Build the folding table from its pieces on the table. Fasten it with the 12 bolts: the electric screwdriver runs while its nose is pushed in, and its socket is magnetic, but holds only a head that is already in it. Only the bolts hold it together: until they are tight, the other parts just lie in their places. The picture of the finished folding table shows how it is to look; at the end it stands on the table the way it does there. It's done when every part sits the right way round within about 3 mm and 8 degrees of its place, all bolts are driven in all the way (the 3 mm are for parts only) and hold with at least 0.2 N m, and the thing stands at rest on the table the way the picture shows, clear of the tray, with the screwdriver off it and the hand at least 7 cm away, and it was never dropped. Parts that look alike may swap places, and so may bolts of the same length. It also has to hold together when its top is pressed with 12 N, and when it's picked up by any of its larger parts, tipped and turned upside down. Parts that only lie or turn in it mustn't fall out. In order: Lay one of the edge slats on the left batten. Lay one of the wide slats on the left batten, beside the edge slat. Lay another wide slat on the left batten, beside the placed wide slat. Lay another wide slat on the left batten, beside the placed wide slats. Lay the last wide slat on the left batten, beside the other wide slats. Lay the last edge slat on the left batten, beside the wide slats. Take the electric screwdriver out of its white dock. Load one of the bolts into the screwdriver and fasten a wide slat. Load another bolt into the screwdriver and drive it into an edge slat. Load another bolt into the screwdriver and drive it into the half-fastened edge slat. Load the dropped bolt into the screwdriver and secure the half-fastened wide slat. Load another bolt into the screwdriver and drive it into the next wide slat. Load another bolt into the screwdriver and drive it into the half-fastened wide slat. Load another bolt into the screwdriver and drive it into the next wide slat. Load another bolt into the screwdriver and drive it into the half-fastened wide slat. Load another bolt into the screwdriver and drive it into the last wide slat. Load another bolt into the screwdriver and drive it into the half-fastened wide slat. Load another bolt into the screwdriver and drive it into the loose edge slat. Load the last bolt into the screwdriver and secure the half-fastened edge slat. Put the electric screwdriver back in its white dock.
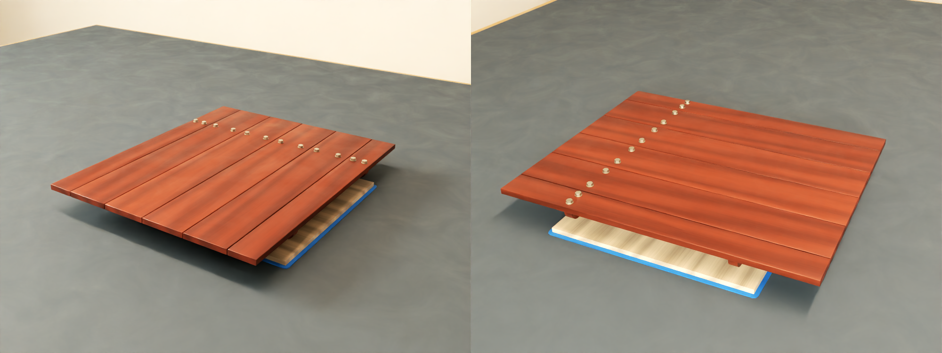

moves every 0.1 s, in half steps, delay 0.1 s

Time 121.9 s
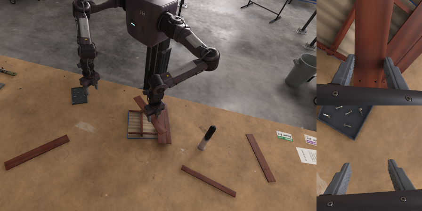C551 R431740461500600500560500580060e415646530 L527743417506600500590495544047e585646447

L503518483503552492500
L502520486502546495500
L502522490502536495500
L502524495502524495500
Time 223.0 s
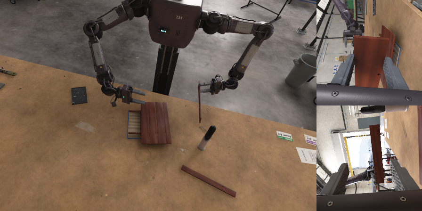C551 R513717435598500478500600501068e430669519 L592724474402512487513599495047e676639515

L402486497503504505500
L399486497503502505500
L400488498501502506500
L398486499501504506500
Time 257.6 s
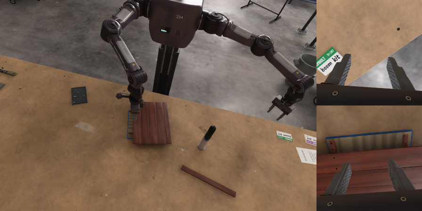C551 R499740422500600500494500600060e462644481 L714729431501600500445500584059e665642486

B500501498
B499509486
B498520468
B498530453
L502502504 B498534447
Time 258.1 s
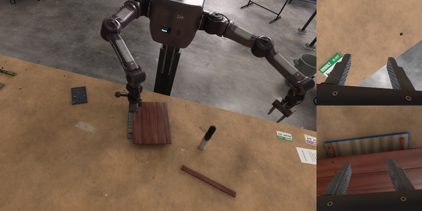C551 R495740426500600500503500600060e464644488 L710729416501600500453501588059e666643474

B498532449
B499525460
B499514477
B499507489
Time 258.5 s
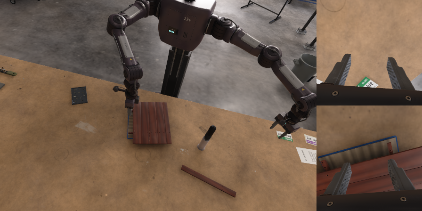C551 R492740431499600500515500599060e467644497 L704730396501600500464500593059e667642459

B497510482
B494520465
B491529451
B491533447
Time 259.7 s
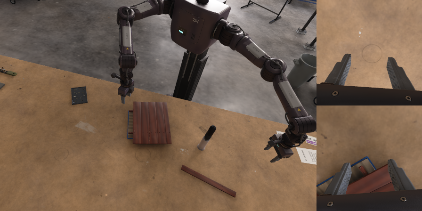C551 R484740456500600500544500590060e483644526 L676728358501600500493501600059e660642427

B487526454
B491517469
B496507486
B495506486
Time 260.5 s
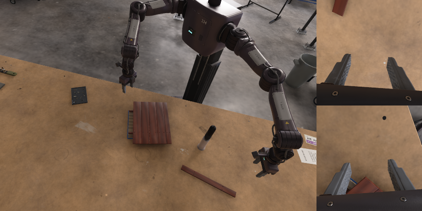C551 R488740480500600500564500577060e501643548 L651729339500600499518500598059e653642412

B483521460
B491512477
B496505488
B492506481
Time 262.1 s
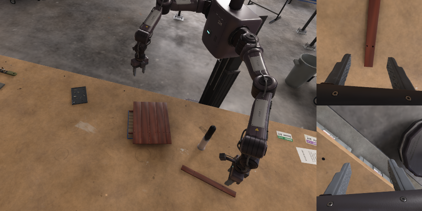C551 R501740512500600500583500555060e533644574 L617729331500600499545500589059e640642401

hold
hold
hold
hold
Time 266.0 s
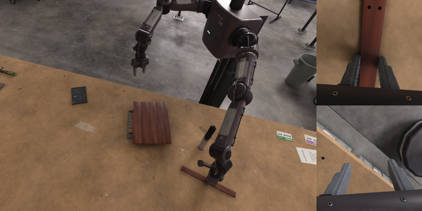C551 R501740512500600500583500555060e533644574 L604764338500600500545500589028e623663407

hold
L503498505498500501493
hold
hold
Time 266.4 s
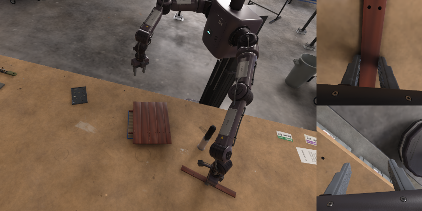C551 R501740512500600500583500555060e533644574 L604764338500600499545500589028e624662406

hold
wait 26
R505494502495500498500 L503492505
R509486500488502497489 L503482505
R518474500477504493500 L496464511503502501500
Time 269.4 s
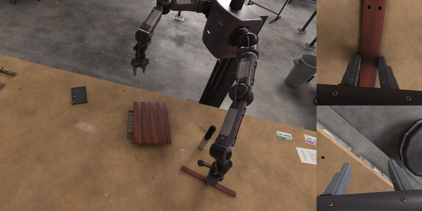C551 R502739512501600496584502555060e533643577 L603763338500600499545501589028e625660405

R527462501465506487500 L490450520505504502500
R533450500455508484500 L473444537509506505500
R539438497446510479500 L458446551516508506500
R540434497445510477500 L446452559519510507500
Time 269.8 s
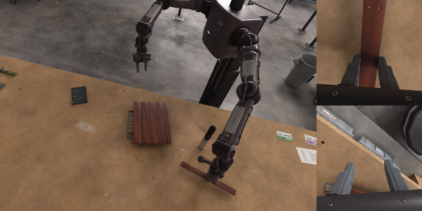C551 R509728511511592464587508548049e535645601 L597752344497600507549495587028e629652403

R536434496445508477500 L436458561521510508500
R535434495446508474500 L433458565521510508500e453486509
R535432495446508474500 L427456570522512510500e463474506
R540428495446506474500 L430452572523512511500
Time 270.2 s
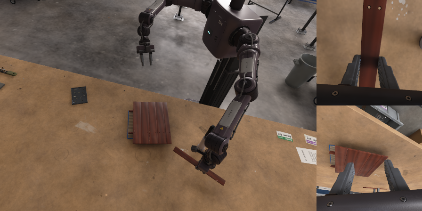C551 R515715510521571433592510539049e544651621 L584744356493598521556486582028e622648404

R540428497446504474500e541524554 L433450573523512511500e462480509
R539426497445504473500 L432450572523512511500
R538426500444504471500 L429452566523512511500e449480517
R533432504448504474500 L428454567522512514500
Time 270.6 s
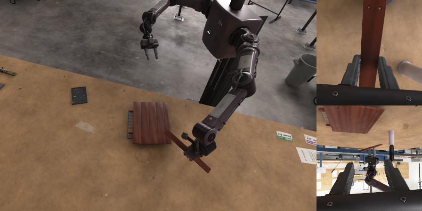C551 R523699509528534410595506532049e554657632 L568734370487591539565478573028e614643406

R528442507457502478500 L428452567522512514500
R522458505468500484500 L430452568522510514500
R515474504480500490500 L430452568522510514500
R508486503489500494500 L435454568520510515500
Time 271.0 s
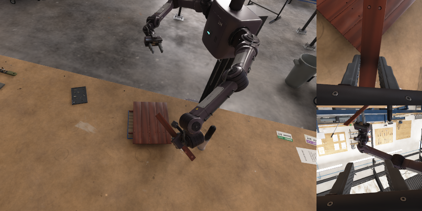C551 R529687510530502405595501530049e559662636 L549722387482580557574473561028e605640410

L440458566520508515500
L455464574520508515500e496492502
L467470586520508515500
L483476596521506517500e552506474
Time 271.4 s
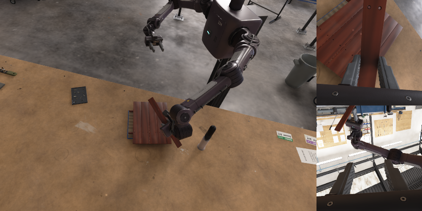C551 R529687510530500405595500530049e559661636 L537714403478568570581473552028e605638410

L497482607521506517500
L498480609519506517500
L495482606519506517500
L493484607519506517500
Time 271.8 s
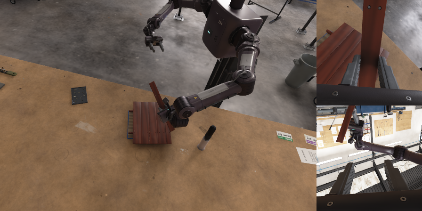C551 R529687510530500405595500530049e559661636 L536711424475556579586476545028e621645404

L494486609519506517500
L497484607519504517500
L499480606519504517500
L500480608519504517500
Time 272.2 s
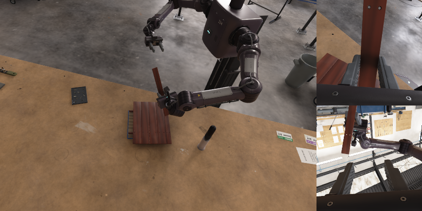C551 R529687510530500405595500530049e559661636 L534707451472538588591482536028e629653403

L499486606519502517500e513530505
L499490602519502517500
L497494598517502518500
L497492598517500518500
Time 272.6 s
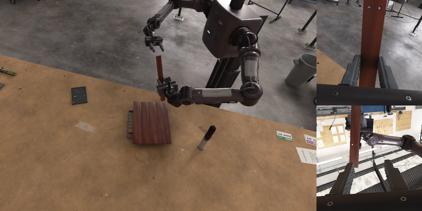C551 R529687510530500405595500530049e559661636 L534705471471523593594489532028e631660404

L498488600519500517500
L498484594518500516500
L498484585516500515500
L499490564512500512500
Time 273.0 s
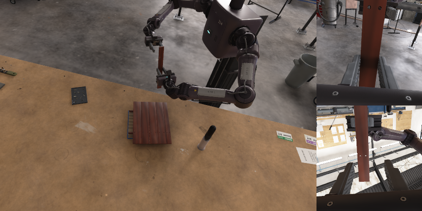C551 R529687510530500405595500530049e559661636 L532702494469505595595497531028e628670408

L501494544509500509500
L501496522
L503498507
hold
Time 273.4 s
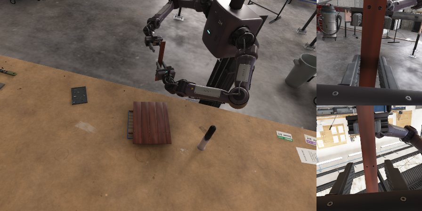C551 R529687510530500405595500530049e559661636 L532701500469500595595500531028e627673410

hold
hold
L502498499
B503498508
B509493525
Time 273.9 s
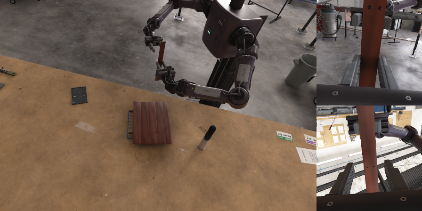C551 R529687510530500405595500530049e558661635 L532701500469500595595500531028e627673410

B516489542
B521487552
B521487552
B518488545
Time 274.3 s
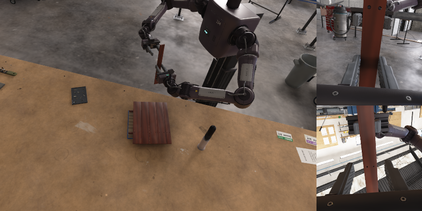C551 R524687497543500410590500543049e534662624 L529701488457500590590500543028e636673412

R510496502 B512492530
B505496514
B504496514
B508491529
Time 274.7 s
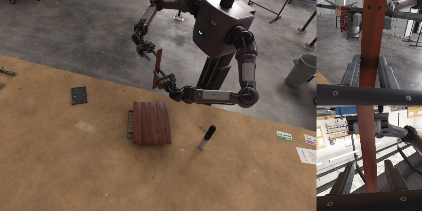C551 R523687490550500413587500550049e524661619 L528701481450500586586500550028e640673413

B514485545
B518482552
B518482551
B514486541
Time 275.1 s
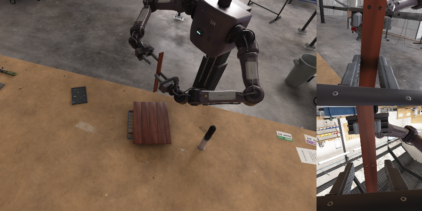C551 R521687478561500421579500561049e503662604 L528701469438500578578500562028e648673419

B507492523
B503496511
B504493518
B508486536
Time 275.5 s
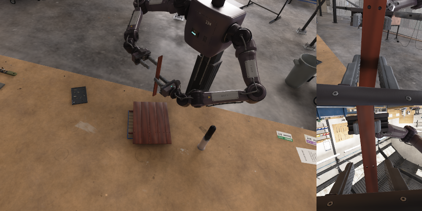C551 R522687472567500426574500567049e495661598 L529701464433500574574500567028e652673422

B512480549
B514478553
B513480548
B509486536
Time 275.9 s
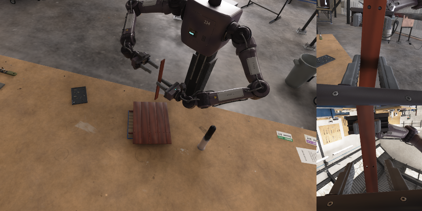C551 R522687461577500436564500577049e478661581 L530701455422500563563500578028e659673432

B504494518
B502496512
B503490523
B506482540
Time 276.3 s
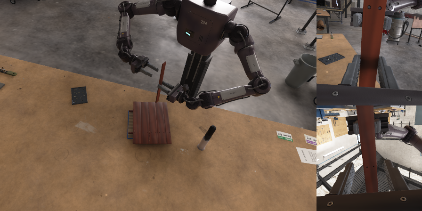C551 R525687457581500442558500581049e472661575 L533701451418500558558500582028e663673437

B509477551
B510476552
B508479545
B505486531
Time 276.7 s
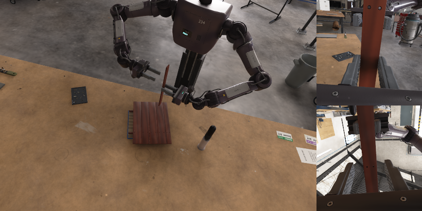C551 R527687449589500455545500589049e458661557 L537701444411500545545500589028e668673450

B502494514
B500495513
B501488528
B503480545
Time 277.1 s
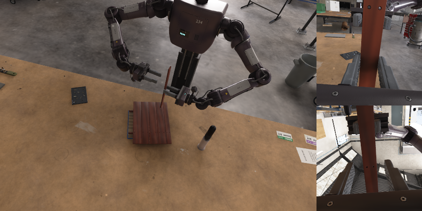C551 R531687446592500460540500592049e454661550 L541701442408500539539500592028e670673457

B504475553
B504476552
B503481542
B502489525
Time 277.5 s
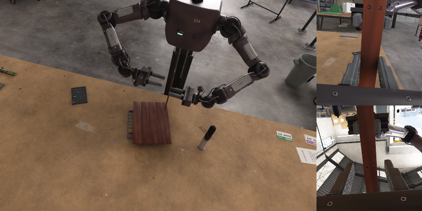C551 R536687441597500475525500597049e445661532 L546701439403500524524500597028e673673473

hold
hold
hold
hold
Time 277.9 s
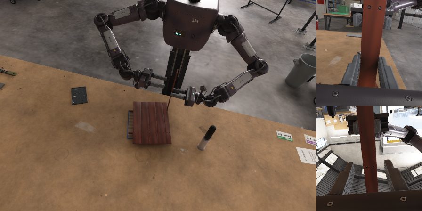C551 R538687440598500478522500598049e444661530 L548701438402500521521500598028e673673474

hold
hold
hold
hold
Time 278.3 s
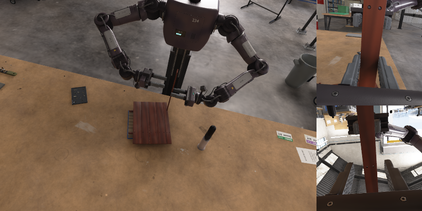C551 R538687440597500478522500597049e444661530 L548701438402500522522500598028e673673474

hold
hold
hold
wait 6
R507500501
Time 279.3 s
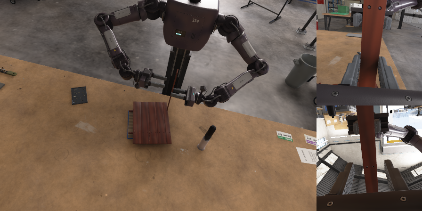C551 R538687440597500478522500597049e444661530 L548701438402500522522500598028e673673474

R515500499
R525500497501500502500
R531502496
R535502495501500502500
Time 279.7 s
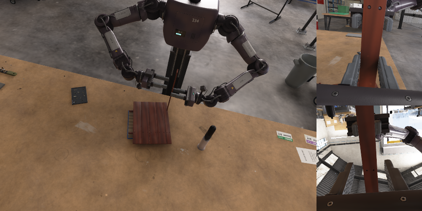C551 R543687439597501478522500597049e446663527 L548701438402500522522500598028e673673474

R535500495501500502500
R529498495501500502500
R519498498
R511500499
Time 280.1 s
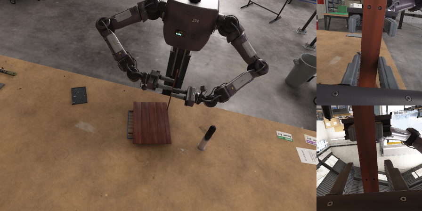C551 R549688438598502478522499598049e447665524 L548701438402500522522500598028e673673474

R506500499
R503498501
hold
R499498503500500500473
hold
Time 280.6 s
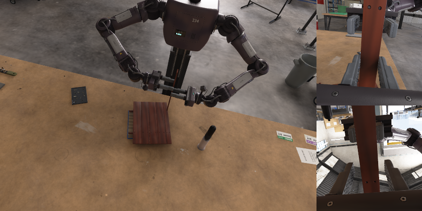C551 R549688438598502478522499598049e448665523 L548701438402500522522500598028e673673474

hold
hold
hold
hold
hold
